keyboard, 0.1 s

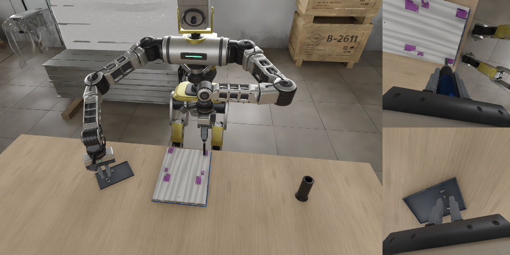R -386 796 675, 0 100 0, -93 0 -36, 16. L 37 682 791, 0 100 0, 13 0 99, 31. Base. Camera 1590, -2 63 77, 100 3 0

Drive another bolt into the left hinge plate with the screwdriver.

R> f5 L> x30
